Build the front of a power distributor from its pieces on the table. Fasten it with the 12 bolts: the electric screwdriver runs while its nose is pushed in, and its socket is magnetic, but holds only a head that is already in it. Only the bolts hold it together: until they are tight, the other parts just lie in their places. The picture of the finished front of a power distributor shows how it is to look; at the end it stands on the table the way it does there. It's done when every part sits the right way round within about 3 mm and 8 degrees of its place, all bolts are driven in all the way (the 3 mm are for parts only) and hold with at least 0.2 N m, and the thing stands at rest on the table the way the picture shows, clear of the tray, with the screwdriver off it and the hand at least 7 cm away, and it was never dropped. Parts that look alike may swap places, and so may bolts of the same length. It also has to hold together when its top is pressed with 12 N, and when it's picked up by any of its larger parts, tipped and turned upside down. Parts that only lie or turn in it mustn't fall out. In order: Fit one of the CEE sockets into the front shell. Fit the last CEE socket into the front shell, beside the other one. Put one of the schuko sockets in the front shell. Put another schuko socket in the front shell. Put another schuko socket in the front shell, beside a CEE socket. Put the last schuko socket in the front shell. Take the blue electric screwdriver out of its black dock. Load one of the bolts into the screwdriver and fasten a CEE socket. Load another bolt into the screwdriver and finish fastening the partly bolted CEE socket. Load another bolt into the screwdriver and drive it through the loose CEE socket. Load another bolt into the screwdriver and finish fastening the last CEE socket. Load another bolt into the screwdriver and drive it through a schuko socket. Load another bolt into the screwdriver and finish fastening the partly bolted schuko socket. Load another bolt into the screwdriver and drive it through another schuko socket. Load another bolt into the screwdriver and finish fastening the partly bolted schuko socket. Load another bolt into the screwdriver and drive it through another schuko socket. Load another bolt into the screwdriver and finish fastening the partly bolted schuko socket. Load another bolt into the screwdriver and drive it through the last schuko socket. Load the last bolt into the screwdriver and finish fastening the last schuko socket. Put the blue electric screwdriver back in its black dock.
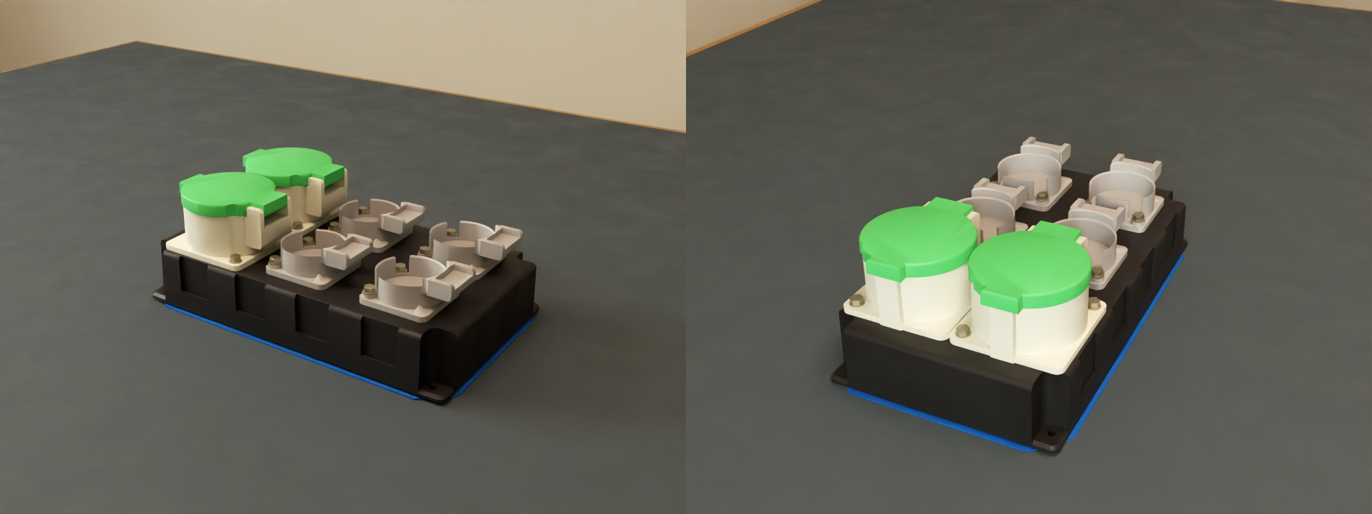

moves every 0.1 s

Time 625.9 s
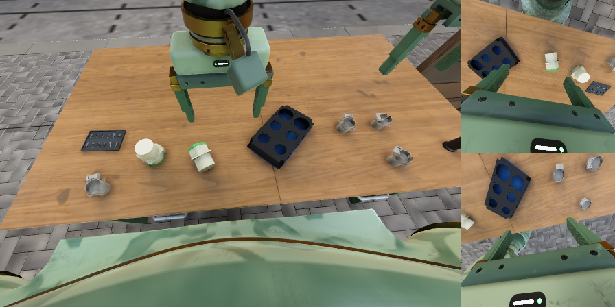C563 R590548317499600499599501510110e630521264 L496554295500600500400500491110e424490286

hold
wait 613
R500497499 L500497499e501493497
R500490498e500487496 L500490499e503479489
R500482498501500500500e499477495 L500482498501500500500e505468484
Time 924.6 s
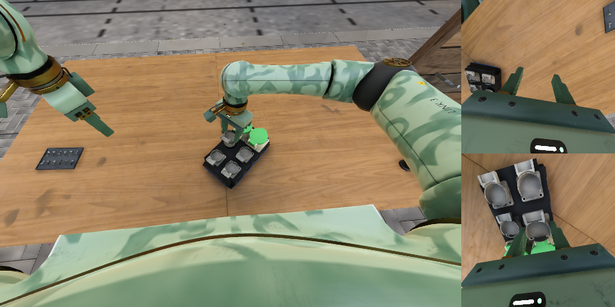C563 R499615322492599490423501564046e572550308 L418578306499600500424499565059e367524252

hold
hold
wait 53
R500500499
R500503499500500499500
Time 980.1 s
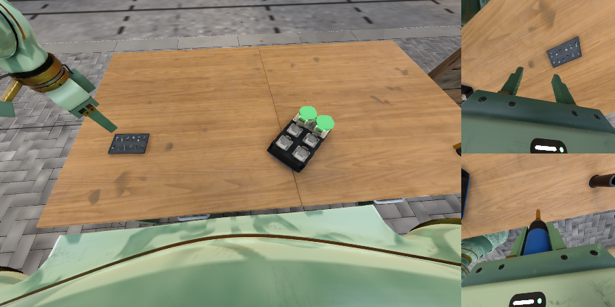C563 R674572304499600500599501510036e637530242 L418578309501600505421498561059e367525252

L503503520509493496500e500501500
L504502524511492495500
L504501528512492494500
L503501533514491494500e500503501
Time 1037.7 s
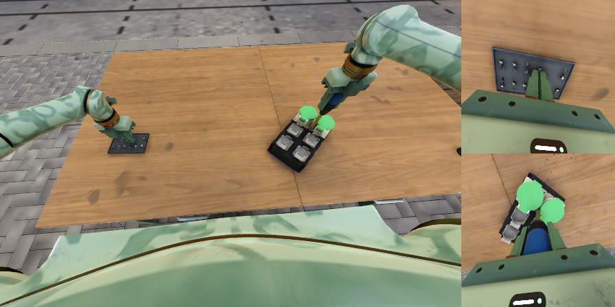C563 R581596338500600501600499510036e622541279 L394636329500600500600500497003e378553266

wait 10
R500504500 L501499501
R500498500 L501496501
R500489499 L502491500500501499500
R500474499 L505484499501502497500
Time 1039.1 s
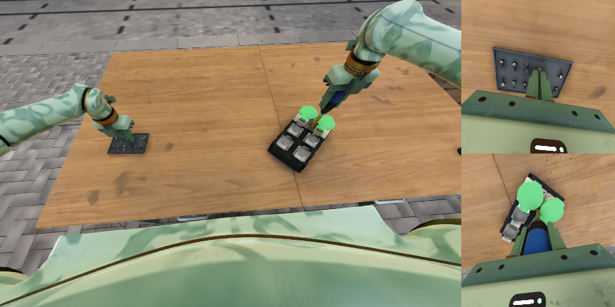C563 R580593338500600501600500510036e622540279 L395634329501600500600499497003e378552265

R497460498 L511478499502505495500
R488458497 L520478498503509491500
R476467497 L528482499504513487500
R463478497 L536488500505517483500
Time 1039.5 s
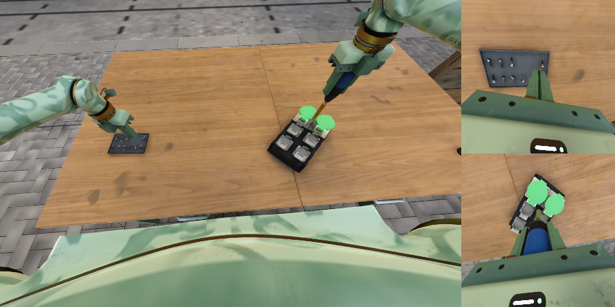C563 R574578337500600501600500510036e620534281 L404625329516599504597485481003e375550263

R453487495 L540492499507518482500
R450491495 L542494499509518481500
R450493495 L542494499511518481500
R450493495500500501500 L544493499512518481500
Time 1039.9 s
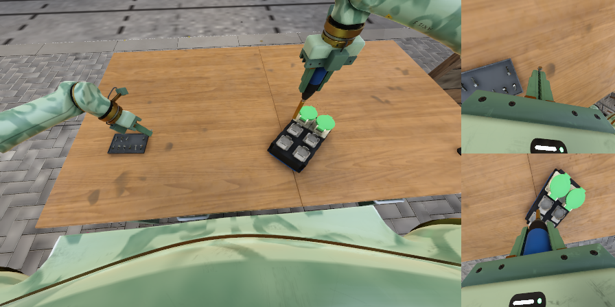C563 R553575335501600501600499510036e611530291 L421623329542590509582466454003e375553260

R450493496 L545492499513517481500
R450493497e467496523 L545491500515516481500
R449494497 L544491500516515481500
R449494495 L543490500516515481500
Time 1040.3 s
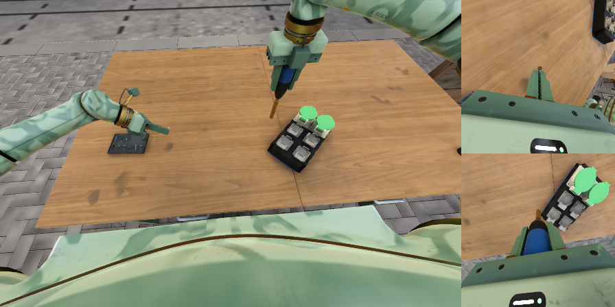C563 R532573334500600500600500510036e597528301 L439620330567573513558460429003e376559258

R449494494 L543490500516515481500
R450494496 L542491500517513482500
R451495497500500501500 L543492500518512482500
R450494497e457498510 L542491499518512482500
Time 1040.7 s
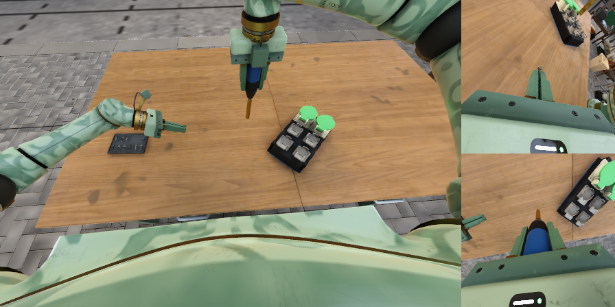C563 R511571332500600500600500509036e580524308 L457617330586550513532468411003e381569259

R449493496 L542490498519511482500
R448493494 L541490498520509482500
R449496494 L538492497519508483500
R456499497 L533492498517507485500
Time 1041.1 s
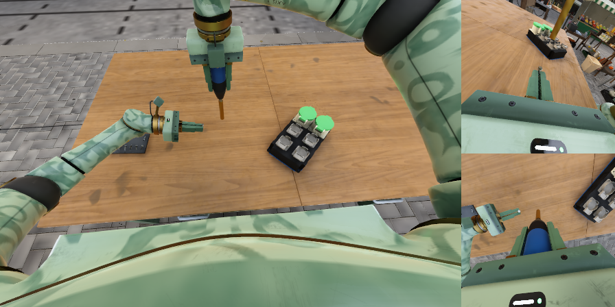C563 R492571331500600500600500509036e560523311 L472615331596527511515486402003e392581260

R467503498 L527493498515505487500
R481505498 L520495497511503491500
R492505498 L512497497506502495500
L505498498503501498500
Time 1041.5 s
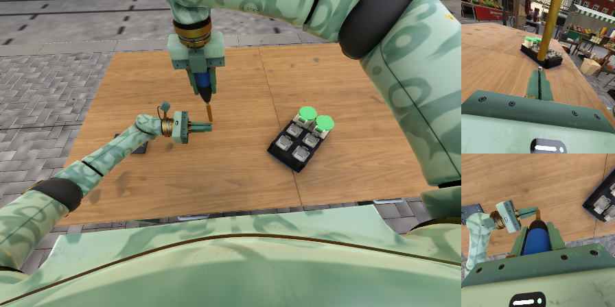C563 R482573330500600500600500509036e551524310 L481613330599511508508500400003e399586260

R500500500500500501500 L501499499501500499500
hold
hold
hold
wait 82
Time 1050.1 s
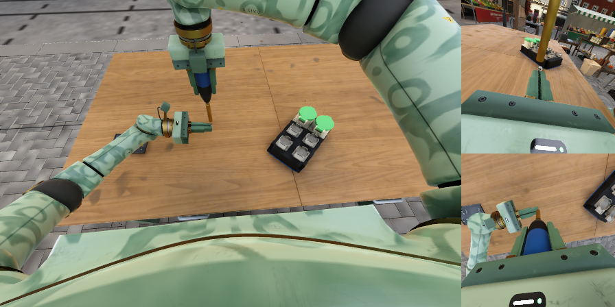C563 R482573330499600500600501509036e551525310 L481613330599511509509501400003e399587260

R501500498
R501503497
R501505496
R501505496
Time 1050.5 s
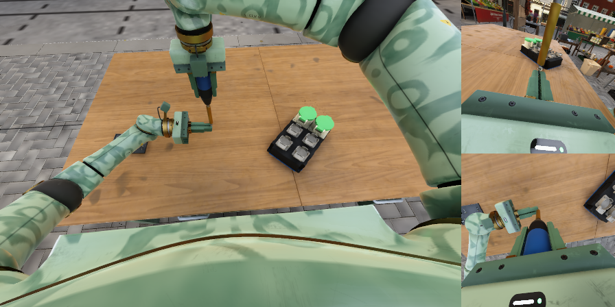C563 R482575329499600500600501509036e551525310 L481613330599511509509501400003e399587260

R500505497
R500504498
R500504499
R501504499
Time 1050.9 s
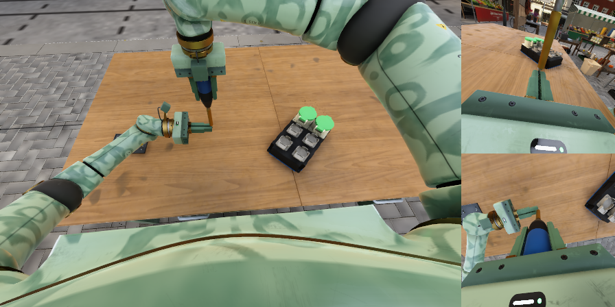C563 R482577329499600500600501509036e552527310 L481613330599511509509500400003e399587260

R501505499 L501497500
R500506499e500509501
R500507499
R500507498
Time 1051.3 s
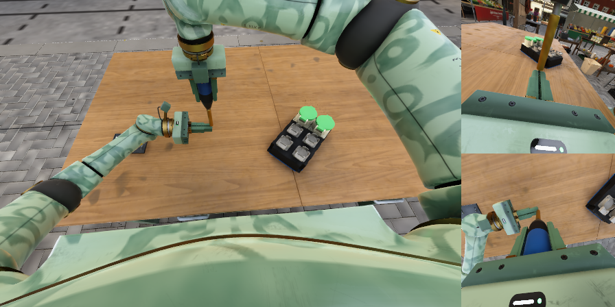C563 R482578329499600501600501510036e552528310 L482613329599512508508500400002e399586260

R501504498
L500496499
hold
R500503499
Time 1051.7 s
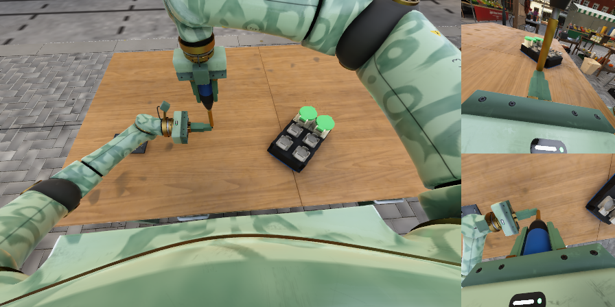C563 R483579329499600502600501510036e553529311 L481612330599512508508501400000e399586260

hold
hold
R500498499500500500500 L500499499500500500500
R500498500
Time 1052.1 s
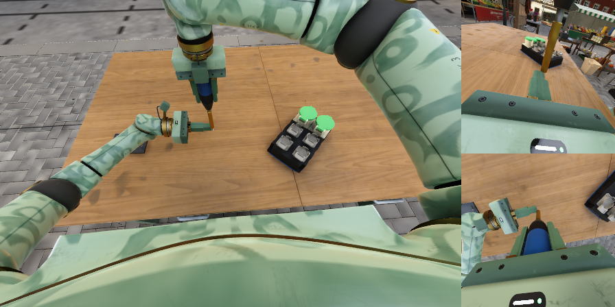C563 R483579328500600498600500510036e551528310 L481612330599512509509501400000e399586260

hold
L501500499
hold
hold
hold
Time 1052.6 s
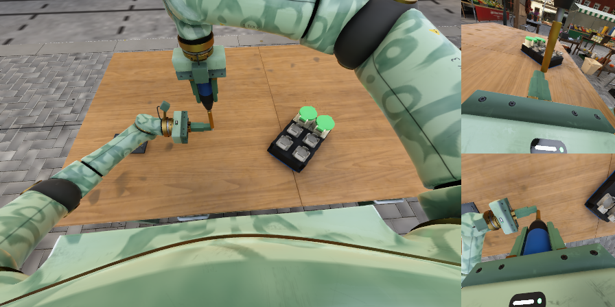C563 R483579328500600498600500510036e551528310 L481612330599512509509501400000e399586260

hold
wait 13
R500498499
R500496499
R500493500
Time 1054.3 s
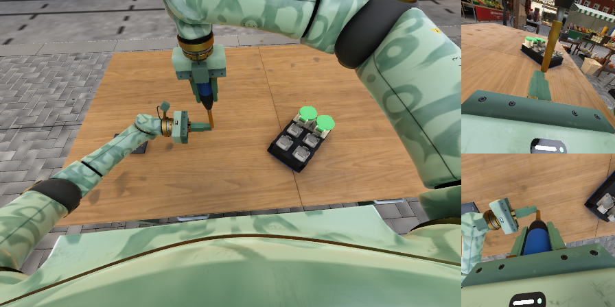C563 R483578328500600499600500510036e552528310 L481612330599512509509501400000e399586260

R500490502501500501500
R499488502
R498488503502500501500
R498490503
